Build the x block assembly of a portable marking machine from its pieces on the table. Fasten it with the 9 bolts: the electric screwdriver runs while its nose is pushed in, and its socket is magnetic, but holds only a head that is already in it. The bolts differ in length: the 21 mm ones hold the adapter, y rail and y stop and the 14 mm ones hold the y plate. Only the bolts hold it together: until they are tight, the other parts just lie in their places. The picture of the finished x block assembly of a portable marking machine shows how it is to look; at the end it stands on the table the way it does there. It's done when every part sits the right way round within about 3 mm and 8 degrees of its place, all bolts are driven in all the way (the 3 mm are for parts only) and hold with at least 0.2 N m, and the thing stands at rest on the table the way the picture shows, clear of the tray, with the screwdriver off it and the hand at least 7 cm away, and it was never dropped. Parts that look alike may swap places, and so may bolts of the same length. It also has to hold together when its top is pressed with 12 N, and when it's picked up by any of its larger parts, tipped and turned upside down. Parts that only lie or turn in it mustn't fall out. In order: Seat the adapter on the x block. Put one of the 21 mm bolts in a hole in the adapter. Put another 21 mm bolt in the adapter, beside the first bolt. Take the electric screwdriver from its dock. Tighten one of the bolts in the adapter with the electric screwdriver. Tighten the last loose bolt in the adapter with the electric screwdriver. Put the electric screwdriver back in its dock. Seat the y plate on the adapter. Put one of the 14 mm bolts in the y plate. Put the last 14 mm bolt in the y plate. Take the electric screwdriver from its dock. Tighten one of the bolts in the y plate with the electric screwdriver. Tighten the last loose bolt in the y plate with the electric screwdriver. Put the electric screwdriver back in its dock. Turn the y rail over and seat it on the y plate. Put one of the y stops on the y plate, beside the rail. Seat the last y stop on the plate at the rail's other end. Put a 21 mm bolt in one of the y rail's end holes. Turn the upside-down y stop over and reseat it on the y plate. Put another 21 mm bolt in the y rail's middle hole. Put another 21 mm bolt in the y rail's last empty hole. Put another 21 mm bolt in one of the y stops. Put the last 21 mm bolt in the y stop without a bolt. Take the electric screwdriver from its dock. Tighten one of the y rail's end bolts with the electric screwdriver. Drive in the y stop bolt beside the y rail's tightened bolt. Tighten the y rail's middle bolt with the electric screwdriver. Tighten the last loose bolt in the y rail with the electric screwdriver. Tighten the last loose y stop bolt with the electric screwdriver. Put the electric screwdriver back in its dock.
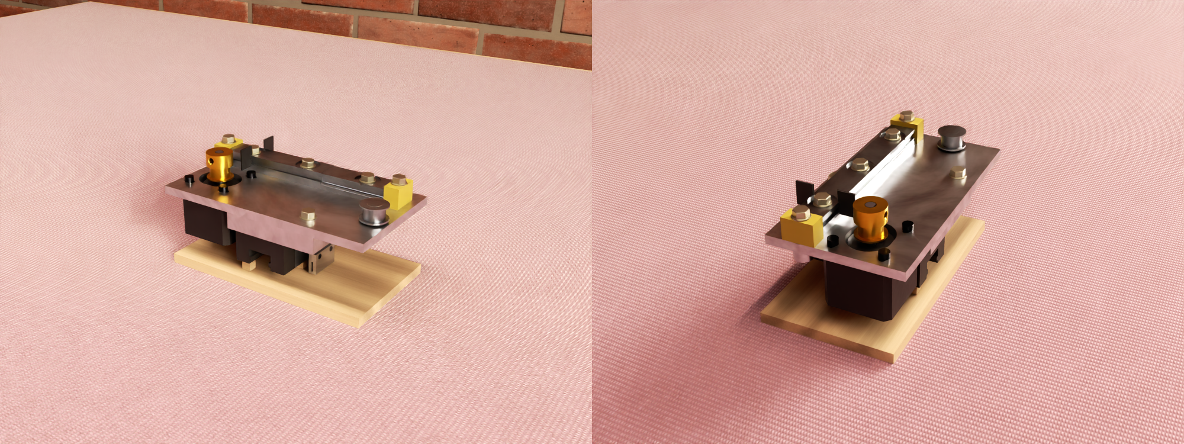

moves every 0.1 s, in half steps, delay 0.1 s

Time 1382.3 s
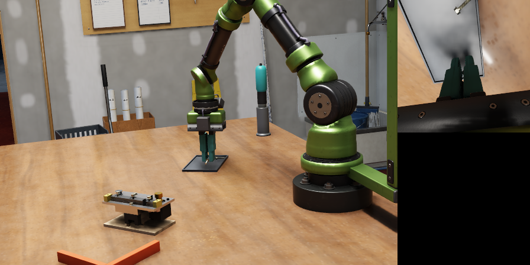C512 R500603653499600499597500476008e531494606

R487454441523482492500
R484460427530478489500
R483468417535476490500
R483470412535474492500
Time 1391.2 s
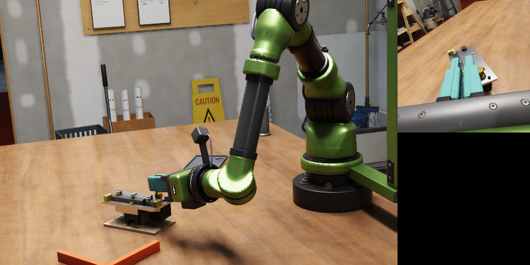C512 R472584544433517572573501568008e536504524

R500504500
hold
hold
R500502500
hold
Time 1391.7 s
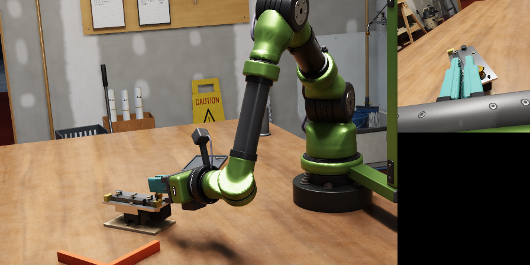C512 R472585544433517572573501568008e536505523

R500502500
R500502500
hold
R500502500
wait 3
Re521506482
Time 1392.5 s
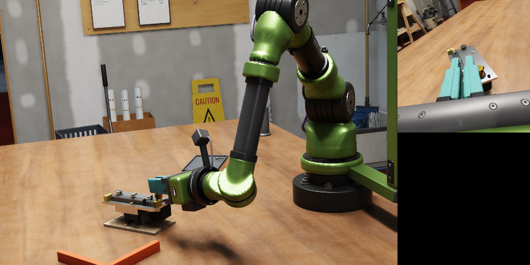C512 R472585544433517572573501568008e536505523

hold
hold
R498502501
hold
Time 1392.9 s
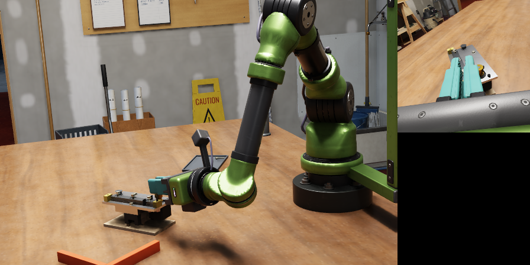C512 R472586544433517572573501568008e538506521

R500502500
hold
R500502500
R500502500
hold
